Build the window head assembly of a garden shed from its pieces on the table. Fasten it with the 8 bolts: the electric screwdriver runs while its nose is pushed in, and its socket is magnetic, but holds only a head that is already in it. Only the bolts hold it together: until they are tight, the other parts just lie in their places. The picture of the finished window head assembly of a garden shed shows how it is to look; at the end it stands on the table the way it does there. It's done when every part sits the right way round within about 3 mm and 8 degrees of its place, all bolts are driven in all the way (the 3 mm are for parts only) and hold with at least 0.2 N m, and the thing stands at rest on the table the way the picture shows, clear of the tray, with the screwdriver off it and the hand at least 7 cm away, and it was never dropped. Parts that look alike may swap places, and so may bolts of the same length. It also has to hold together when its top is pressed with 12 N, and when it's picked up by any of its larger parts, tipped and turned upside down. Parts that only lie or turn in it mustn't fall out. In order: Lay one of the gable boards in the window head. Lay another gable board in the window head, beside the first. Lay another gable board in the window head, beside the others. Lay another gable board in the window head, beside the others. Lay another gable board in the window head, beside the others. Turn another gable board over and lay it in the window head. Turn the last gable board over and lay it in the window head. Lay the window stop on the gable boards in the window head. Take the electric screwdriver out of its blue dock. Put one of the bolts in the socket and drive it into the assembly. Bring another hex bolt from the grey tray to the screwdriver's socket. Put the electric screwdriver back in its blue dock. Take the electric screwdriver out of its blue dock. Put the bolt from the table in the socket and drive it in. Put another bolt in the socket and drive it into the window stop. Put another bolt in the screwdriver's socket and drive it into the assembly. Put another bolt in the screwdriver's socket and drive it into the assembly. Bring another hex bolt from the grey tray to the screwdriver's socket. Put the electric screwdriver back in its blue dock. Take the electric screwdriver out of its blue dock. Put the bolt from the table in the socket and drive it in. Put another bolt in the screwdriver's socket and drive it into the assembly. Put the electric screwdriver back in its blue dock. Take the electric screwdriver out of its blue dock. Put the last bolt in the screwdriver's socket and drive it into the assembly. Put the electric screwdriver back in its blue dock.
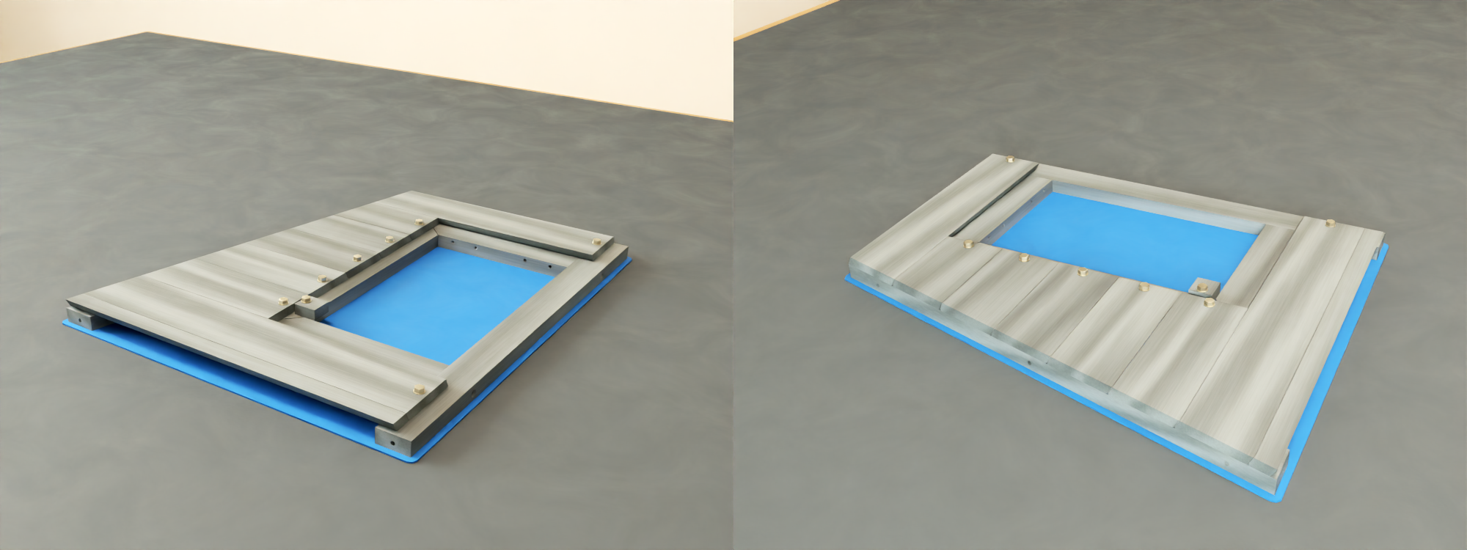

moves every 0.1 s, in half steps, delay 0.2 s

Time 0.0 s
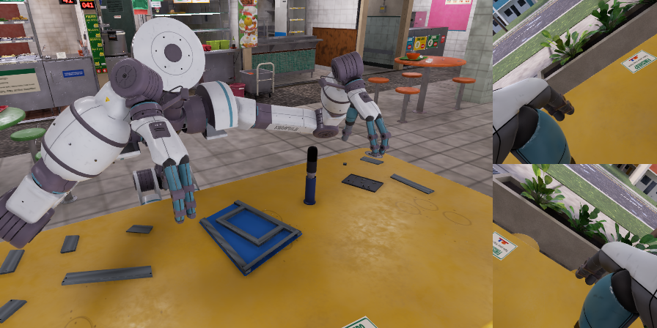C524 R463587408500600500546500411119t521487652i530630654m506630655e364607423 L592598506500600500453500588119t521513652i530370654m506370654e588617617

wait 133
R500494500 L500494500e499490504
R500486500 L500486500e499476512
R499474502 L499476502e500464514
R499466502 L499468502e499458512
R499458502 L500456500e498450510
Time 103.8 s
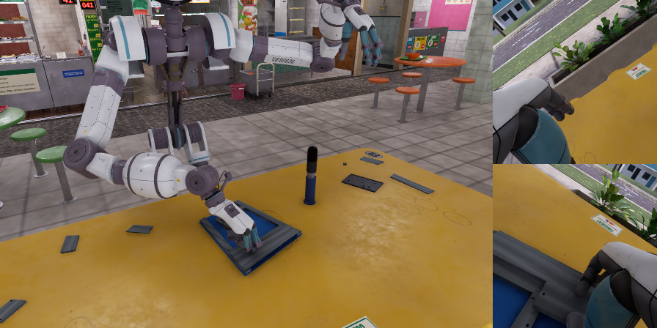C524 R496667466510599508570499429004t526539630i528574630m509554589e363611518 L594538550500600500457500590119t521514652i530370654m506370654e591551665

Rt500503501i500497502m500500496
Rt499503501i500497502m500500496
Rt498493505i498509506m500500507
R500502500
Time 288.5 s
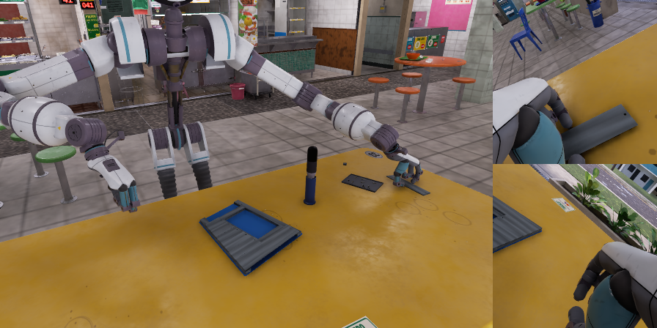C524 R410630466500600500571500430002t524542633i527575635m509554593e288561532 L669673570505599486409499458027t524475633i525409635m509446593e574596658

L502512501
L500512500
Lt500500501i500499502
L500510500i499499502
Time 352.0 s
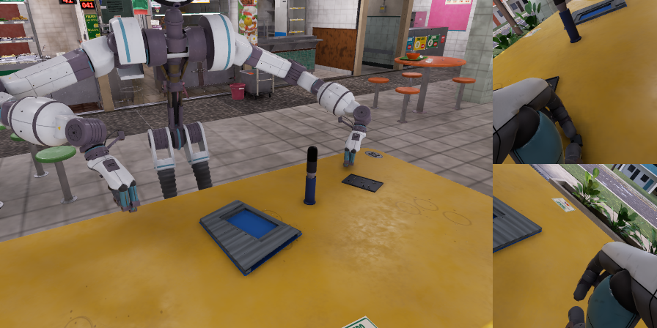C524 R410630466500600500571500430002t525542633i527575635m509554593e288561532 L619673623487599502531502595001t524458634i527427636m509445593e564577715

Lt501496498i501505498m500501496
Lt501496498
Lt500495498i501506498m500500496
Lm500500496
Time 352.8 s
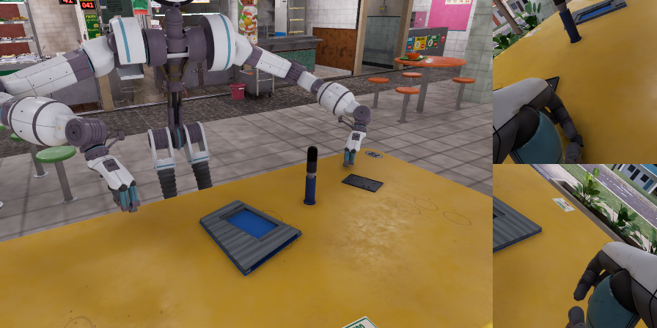C524 R410630466500600500571500430002t525542633i527575635m509554593e288561532 L619673623487599502531502595001t524458633i527428636m509446585e564577715

L500494500495498487500m500500496
L498488499493500477500m500499497e476492537
L497486501489502471500
L496488503489500466500m500499499
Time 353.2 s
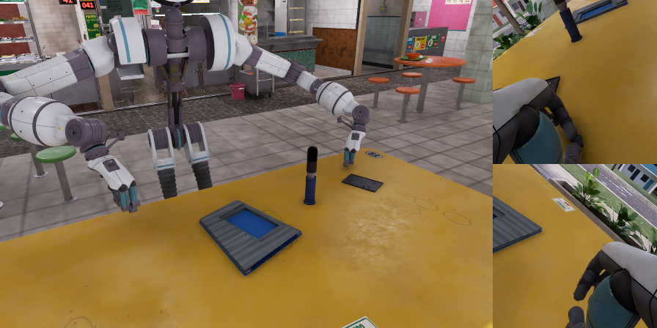C524 R410630466500600500571500430002t525542633i527575635m509554593e288561532 L619672623494600500530502595001t524458633i527429636m509446580e561576720

L498494504488500464500
L497496501488500464500e449514542
L497498501488500464500
L497500501488500464500
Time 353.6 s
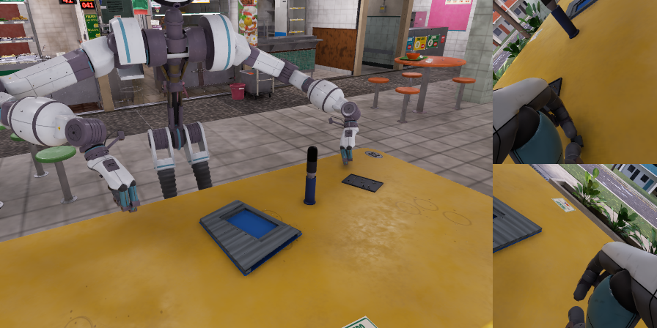C524 R410630466500600500571500430002t525542633i527575635m509554593e288561532 L620670623522597491531501595001t524458633i527429636m509445579e551578730

L497504501488500465500
L498502499488500465500
L497500501488500464500
L497500501488500464500e442532519
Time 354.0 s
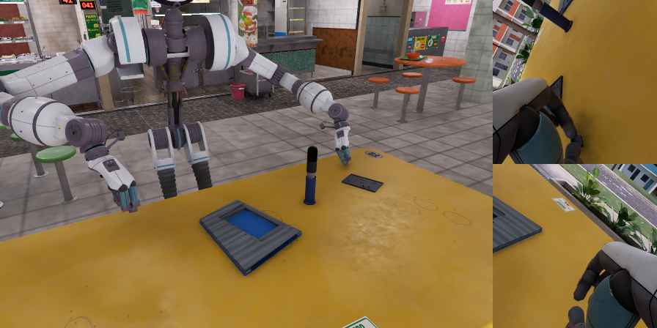C524 R410630466500600500571500430002t525542633i527575635m509554593e288561532 L621669623544589484532501595001t524458633i527429636m509444579e539584736

L497502501488500464500
L497502501489500466500
L495506502492500474500
L496504500493500481500
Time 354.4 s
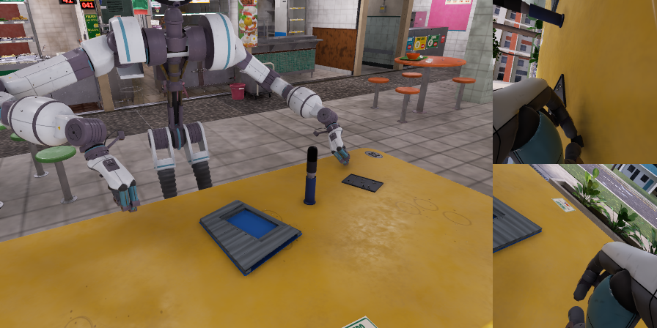C524 R410630466500600500571500430002t525542633i527575635m509554593e288561532 L621669622565572477532501595001t524458633i527429636m509444579e526592739

L495508502496500489500
L492510503
L492508503
L491508505i501505497
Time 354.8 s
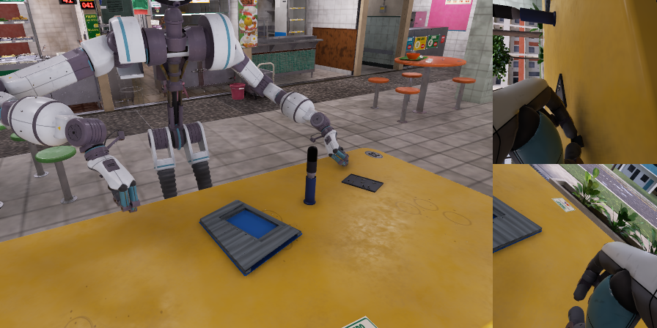C524 R410630466500600500571500430002t525542633i527575635m509554593e288561532 L620669623573563475532501595001t523458633i527429636m509444579e520596739

L491508505t502495499
L491506505
hold
L497502501t502494498
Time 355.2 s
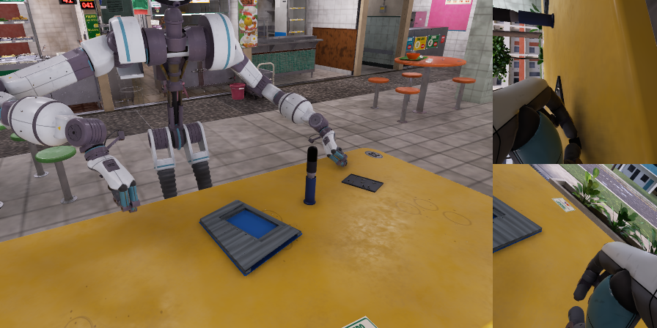C524 R410630466500600500571500430002t525542633i527575635m509554593e288561532 L618670623573563475532501595001t523459633i527429635m509444579e519596740

hold
hold
hold
L500502500
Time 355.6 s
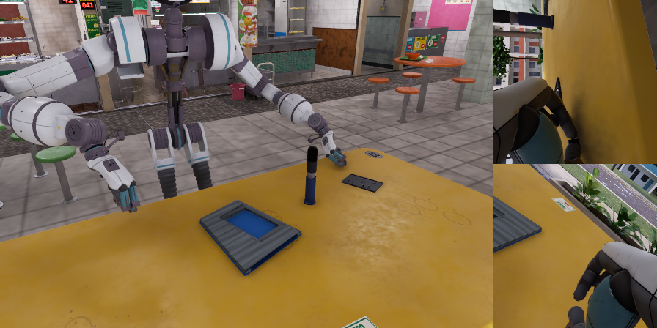C524 R410630466500600500571500430002t525542633i527575635m509554593e288561532 L618671624573563475532501595001t524459634i527429635m509444579e518596740

hold
Lt501497499i500503499
Lt500499500i500501500
Lt500501500i500499500
hold
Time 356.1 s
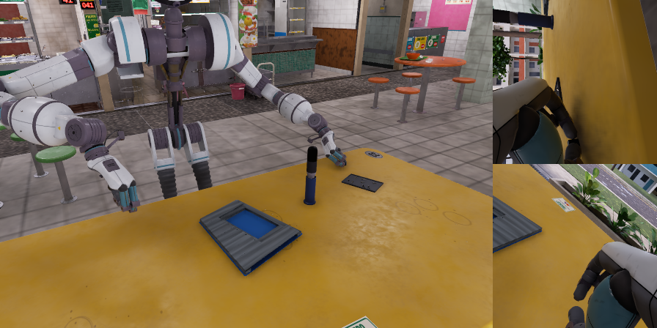C524 R410630466500600500571500430002t525542633i527575635m509554593e288561532 L618671624573563475532501595001t524459634i527429635m509444579e518596740

Lt500502500i500498500
Lt500502500i500498500
Lt500505500i499494500
Lt500505500i498490500m500501506
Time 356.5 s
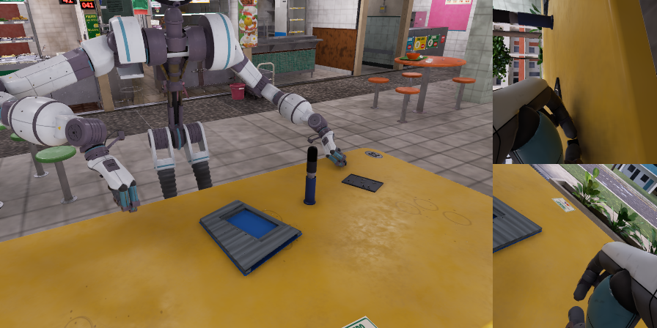C524 R410630466500600500571500430002t525542633i527575635m509554593e288561532 L618671624573563475532501595004t524461634i527427635m509444579e518596740

Lt501503500i499492500m500500507
Li499497500m500500507
Lt500501499i500499500m499500508
L500498500
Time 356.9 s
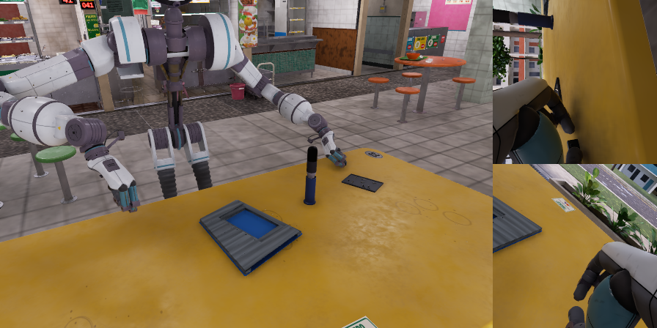C524 R410630466500600500571500430002t525542633i527575635m509554593e288561532 L618671624573563475532501595012t524464634i526419635m509445585e518596740

L503494499502500505500t500501500m500501505
L505486498506500516500m500500503
L509480495508500526500t500499500i500501500
L512478494509500533500t500499500
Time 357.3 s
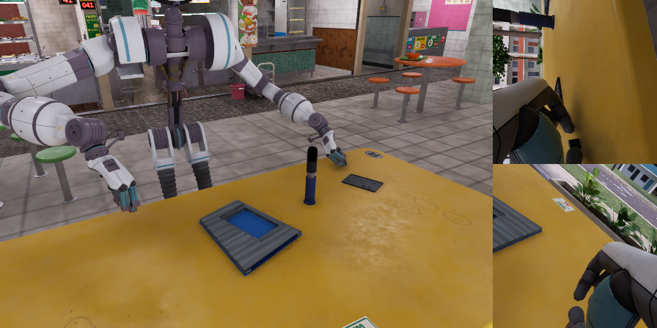C524 R410630466500600500571500430002t525542633i527575635m509554593e288561532 L618669624570567476532501595013t524465633i526418635m509446592e522593741

L514482493512500536500t500497500i500503500
L516490494512500535500t500496500i501505500
L516498494512500535500
L516500494510500536500i501505500
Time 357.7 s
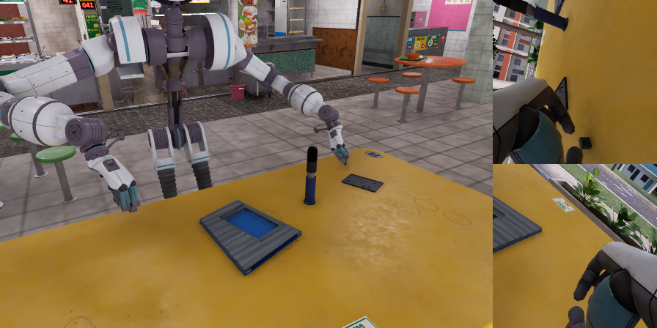C524 R410630466500600500571500430002t525542633i527575635m509554593e288561532 L620666623551584482532501595009t524463633i526421635m508446593e536584738

L517500492510500536500t500498500i500505500
L516504494512500536500i500505500e566470458
L516506494512500535500t500497500i500505500
L513510495511500534500t500496500i501505500
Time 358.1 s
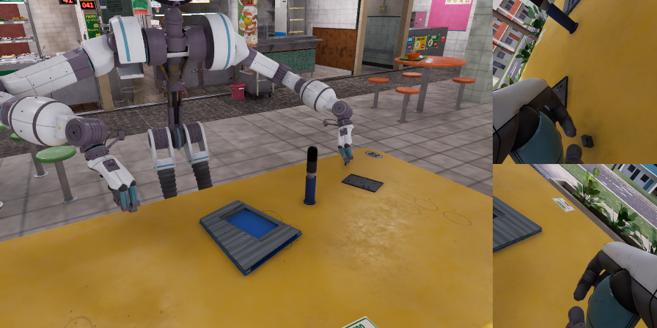C524 R410630466500600500571500430002t525542633i527575635m509554593e288561532 L623667622527596489531502595003t524460633i527427635m508446593e550578730

L511510496511500529500t500496500i501505500
L505512498508500521500t500496500i501505500
L500510500504500515500t500496500i500503500
L496510503504500511500t500496500
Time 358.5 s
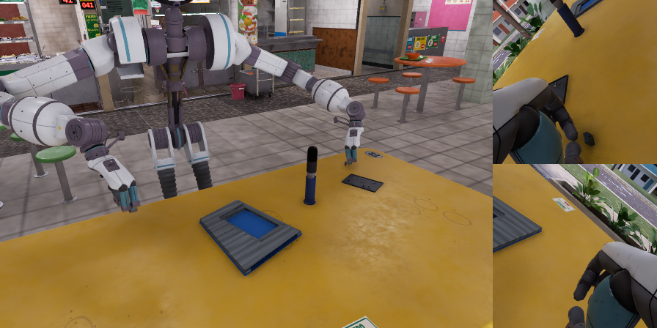C524 R410630466500600500571500430002t525542633i527575635m509554593e288561532 L624670621506600496531502595000t524456633i528433635m508446593e560576721

L494506504503500508500t500495500
L489502504502500505500t500495500
L487500505502500505500t500499499i500502499
L487500505502500505500t501493496i502508496m500500497
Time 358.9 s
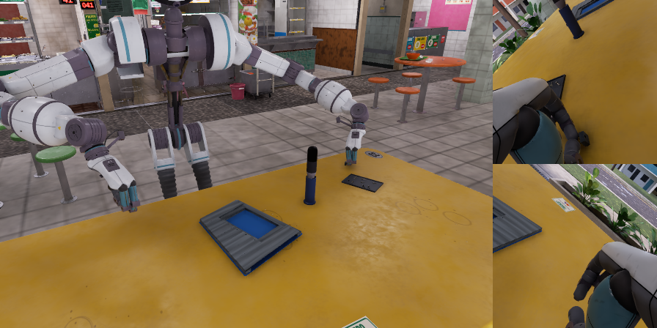C524 R410630466500600500571500430002t525542633i527575635m509554593e288561532 L622671622499600498531502595000t524451634i528434636m508446593e561576719

L488498506502500505500
L489494504502500505500t500498498i500501498m500500499e506488501
L497488501503502508500t500501500i499497500m500500502
L509480495504506511500t500506500i498491500
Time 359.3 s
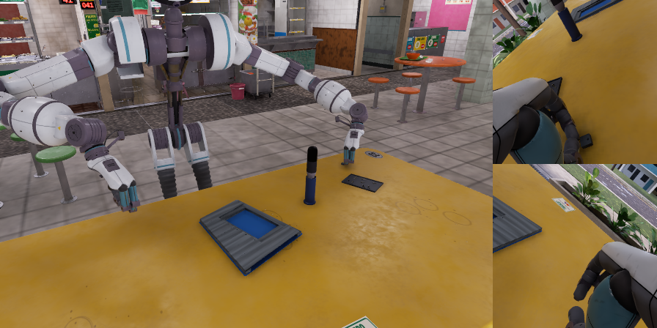C524 R410630466500600500571500430002t525542633i527575635m509554593e288561532 L620670623496600500531502595000t524451633i529436635m508446590e561574720

L518478491504508511500t500509501i498489501
L519482491503510508500t500511500i498488500m500500501
L519486493502510505500t500509500i499491500
hold
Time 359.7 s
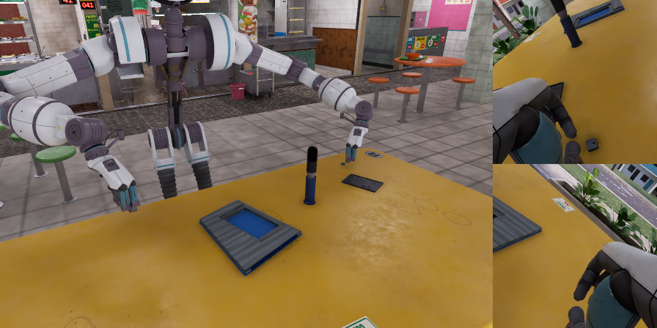C524 R410630466500600500571500430002t525542633i527575635m509554593e288561532 L622666622489599502536502593004t524459633i526424635m508446593e567572714

hold
hold
hold
hold
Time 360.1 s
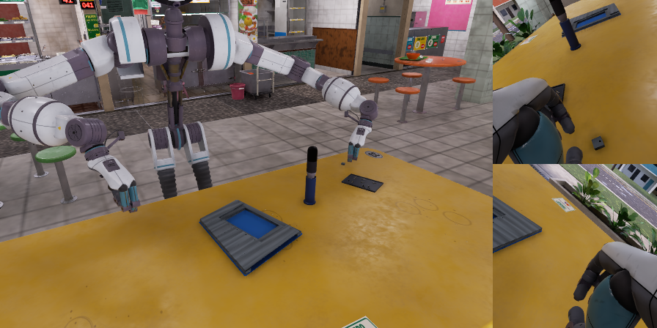C524 R410630466500600500571500430002t525542633i527575635m509554593e288561532 L623665622488599503538502593012t524464633i526419635m508446593e568572712

hold
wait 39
L495504502497500501500
L488508506495500502500
L480516510492500503500
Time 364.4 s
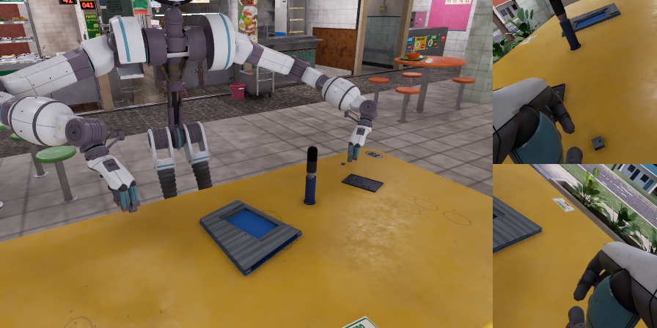C524 R410630466500600500571500430002t525542633i527575635m509554593e288561532 L623665622488599503538502593012t524464633i526419635m508446593e568572713

L472522513491500505500
L474526512493500506500
L484522506494500504500
L496516500e496508498
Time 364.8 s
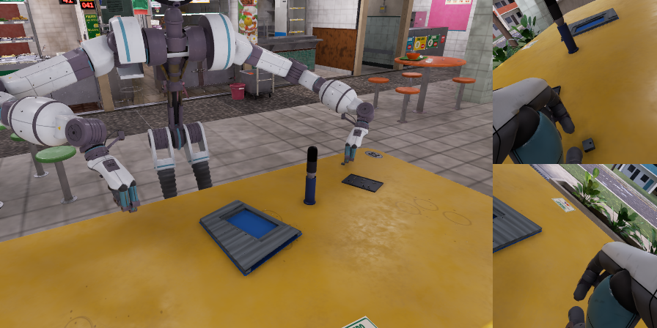C524 R410630466500600500571500430002t525542633i527575635m509554593e288561532 L618669624485599497538508592012t524464633i526419635m508446593e563577716

L500514500
hold
hold
hold
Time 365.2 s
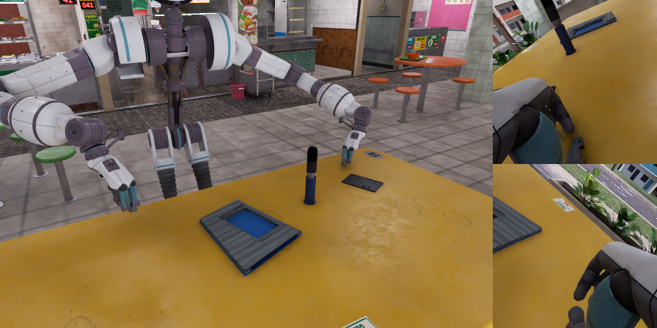C524 R410630466500600500571500430002t525542633i527575635m509554593e288561532 L617673624484599495538511592012t524464633i526419635m508446593e562579715

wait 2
Lt500498500i500502500
Lt500495500i500505500
hold
Li501505500
Li501505500
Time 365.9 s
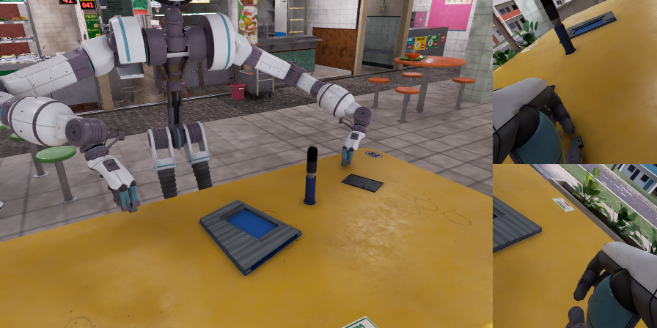C524 R410630466500600500571500430002t525542633i527575635m509554593e288561532 L617673624484599495538511592006t524461633i526423635m508446593e562579715

Lt500499500i501505500
Lt500498500i500505500
Lt500497500i500505500
Lt500501500i500501500
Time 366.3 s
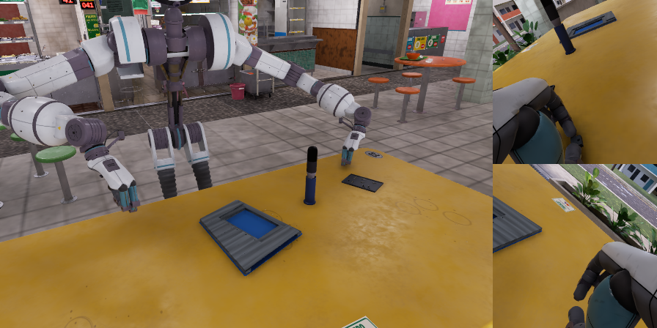C524 R410630466500600500571500430002t525542633i527575635m509554593e288561532 L617673624484599495538511592002t524459633i527428635m508446593e562579715

Lt500498499i500502498m500500498
Li501503497m500501496
Lt501495498i501504498
Lm500500496
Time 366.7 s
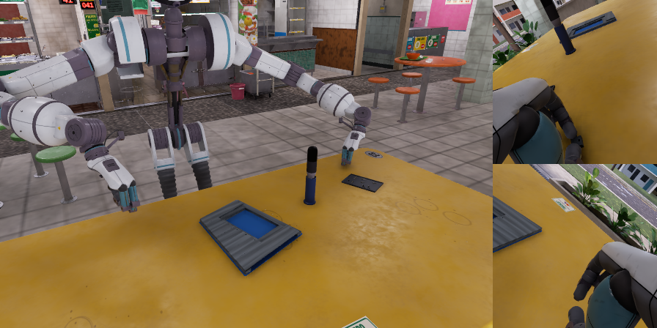C524 R410630466500600500571500430002t525542633i527575635m509554593e288561532 L617672624484599495538511592001t524459633i527429635m508446592e562579715

Li501505498m500500496
Lt501494498m500500496
Li501506498m500500496
Lm500500496
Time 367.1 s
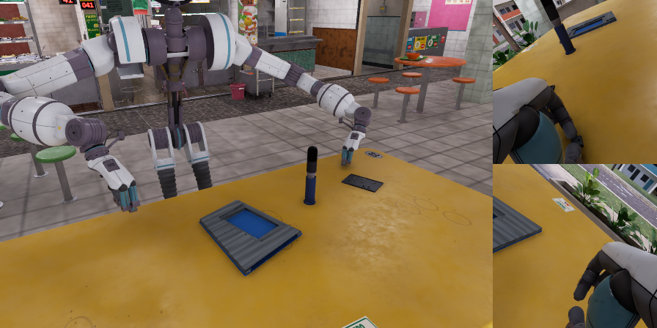C524 R410630466500600500571500430002t525542633i527575635m509554593e288561532 L617672624484599495538511592001t524459633i527429635m508446587e562579715

Li501506497m500500496
Lm500500496
Lm500499497
hold
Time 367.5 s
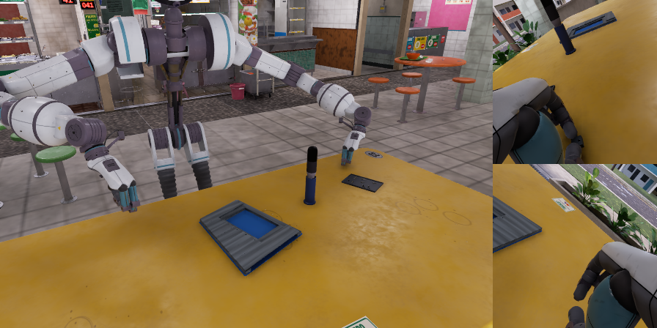C524 R410630466500600500571500430002t525542633i527575635m509554593e288561532 L617672624484599495538511592001t524459633i527429636m509446582e562579715

Lm500498499
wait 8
Lt500494497
L499500502
L499494502
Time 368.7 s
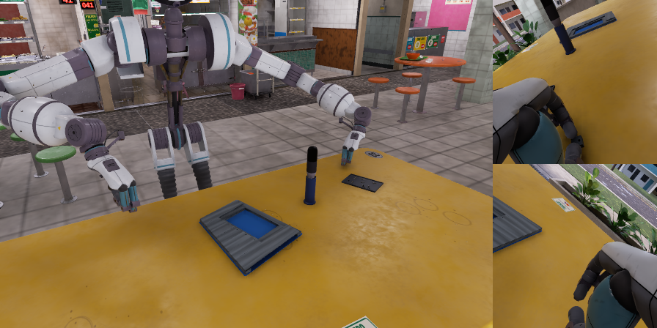C524 R410630466500600500571500430002t525542633i527575635m509554593e288561532 L617672624484599495538511592002t524459633i527429636m509444579e562579715

L497484501
L497468501
L486454496500496500500e488488525
L459450488500484500500e461508546
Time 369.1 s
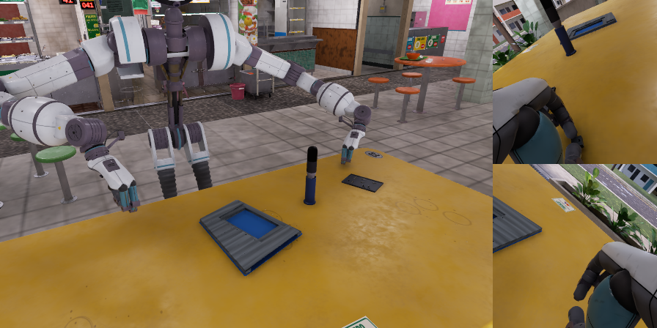C524 R410630466500600500571500430002t525542633i527575635m509554593e288561532 L616667624484599495537510592002t524459633i527429636m509444579e562577717

L432454479500476500500
L418458472500474500500
L411466464499474502500
L408474456499476502500
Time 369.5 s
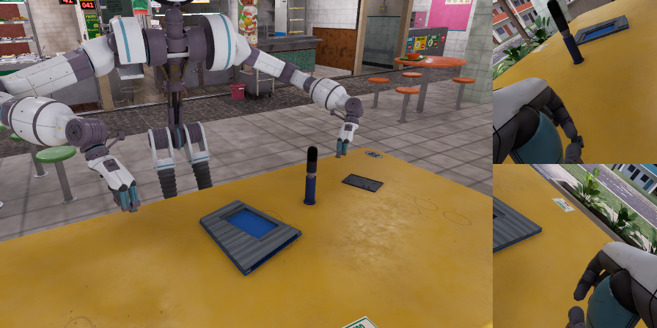C524 R410630466500600500571500430002t525542633i527575635m509554593e288561532 L604659620485599494523510597002t524459633i527429636m509444579e553577728

L408476452497478501500e471486533
L411478449497480501500
L412482447497482501500
L414482444498484499500
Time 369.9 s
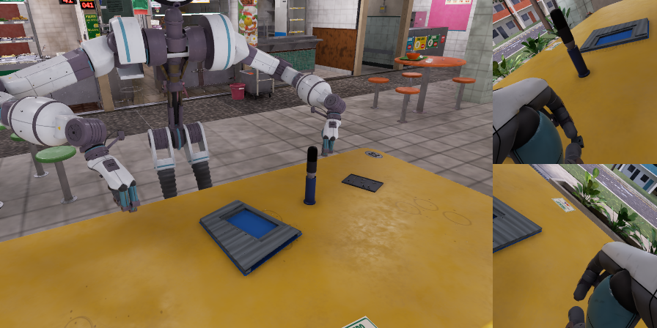C524 R410630466500600500571500430002t525542633i527575635m509554593e288561532 L582653608487599491505510599002t524459633i527429636m509444579e546573736

L416482443498484499500
L418482439499484502500
L419482437499484502500
L421484434497484501500
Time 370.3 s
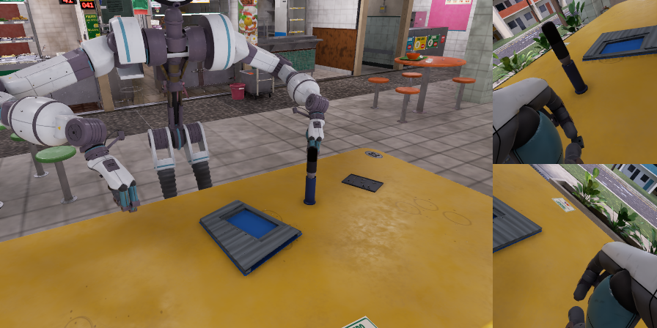C524 R410630466500600500571500430002t525542633i527575635m509554593e288561532 L564649595488599490492510599002t524459633i527429636m509444579e548572735

L422486430498486499500
L424486427500486500500
L429488425499484502500e480602444
L432490424497486501500
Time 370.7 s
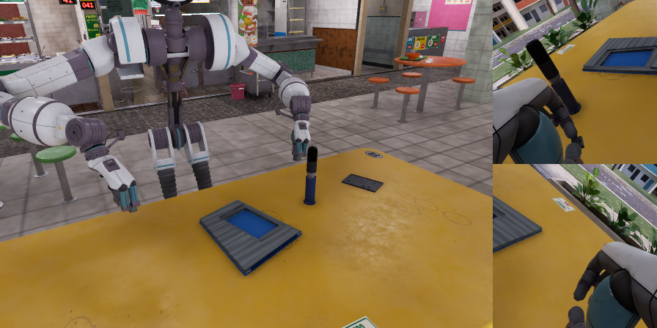C524 R410630466500600500571500430002t525542633i527575635m509554593e288561532 L547646580490599488481510598002t524459633i527429636m509444579e547586728

L435492423498486499500t501494498
L438494420500486500500
L438496416500486500500
L442498413498486499500
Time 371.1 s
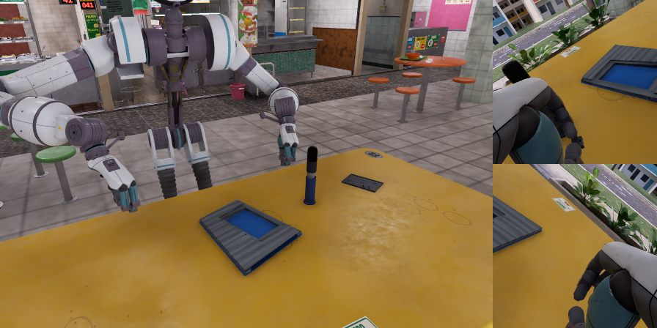C524 R410630466500600500571500430002t525542633i527575635m509554593e288561532 L535645565491599487471510595001t524458633i527429636m509444579e542609711

L447500411498486499500
L450500410500486500500
L452502409500486500500
L456506406500486500500
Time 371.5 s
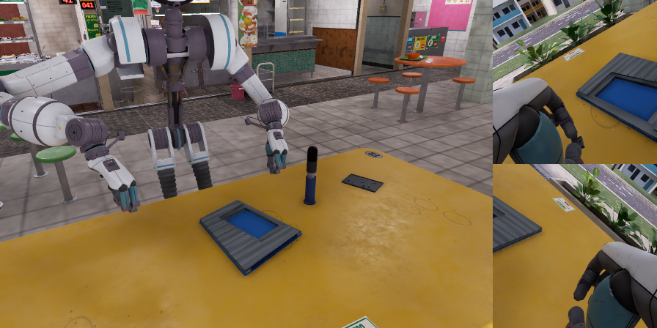C524 R410630466500600500571500430002t525542633i527575635m509554593e288561532 L523644545493599486461510591001t524458633i527429636m509444579e533629686

L458510405498484499500
L459512403498484499500
L464516403500484500500
L470520404500484500500
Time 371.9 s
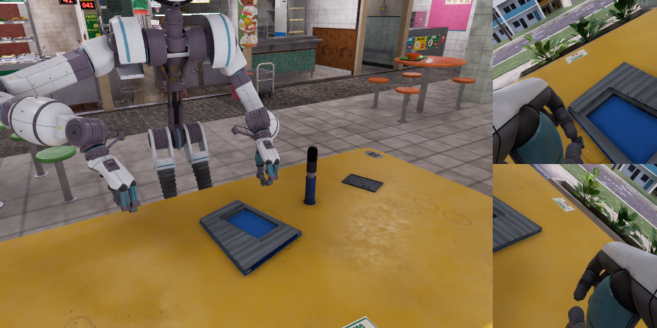C524 R410630466500600500571500430002t525542633i527575635m509554593e288561532 L513647522494599485449510586001t524458633i527429636m509444579e520641661

L476524405499484497500
L482526403499482497500
L486532403498482499500e470500413
L488538404498480499500e493490417
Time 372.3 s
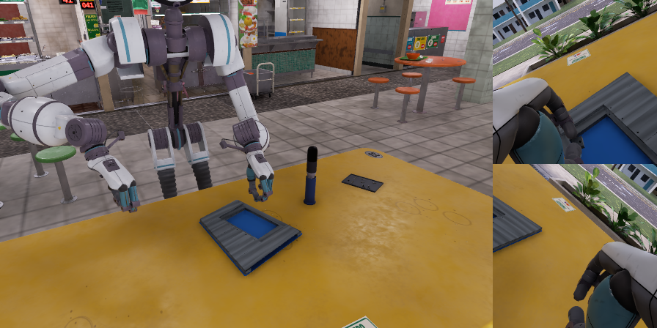C524 R410630466500600500571500430002t525542633i527575635m509554593e288561532 L508652500496599485439510578001t524458633i527429636m509444579e508645638

L493544412498480499500e518480424
L498548428498484499500e522478440
L506548450498488499500t501494497e528480460
L505544476e529486485
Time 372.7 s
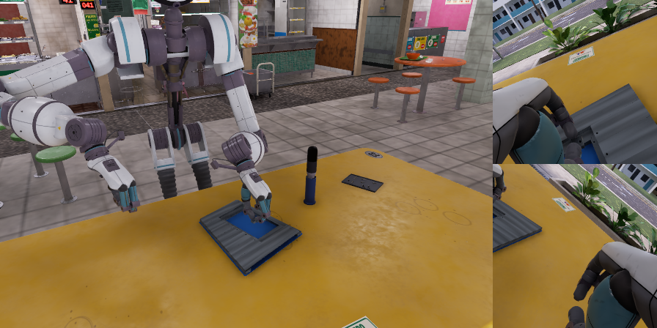C524 R410630466500600500571500430002t525542633i527575635m509554593e288561532 L507660484499599484430511570001t524458633i527429636m509444579e510641621

L506536496
L505524503
L503514504
L502506501
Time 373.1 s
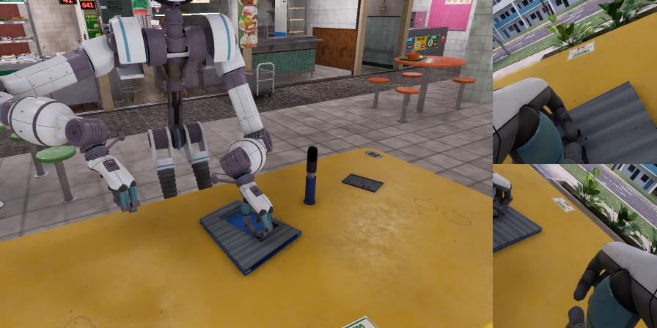C524 R410630466500600500571500430002t525542633i527575635m509554593e288561532 L507667480500599484428511568001t524458633i527429636m509444579e513640619

hold
hold
hold
hold
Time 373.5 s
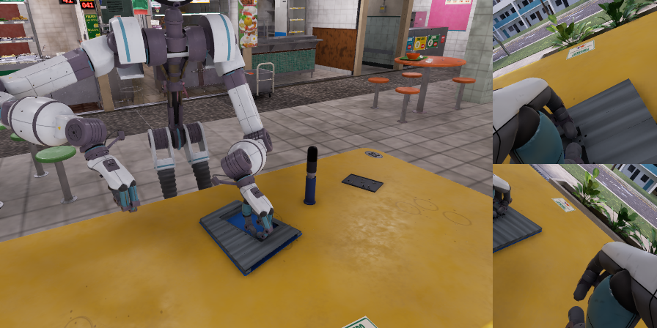C524 R410630466500600500571500430002t525542633i527575635m509554593e288561532 L508668481499599483428511568001t524458633i528429636m509444579e513640620

hold
hold
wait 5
L502502501
L504506500
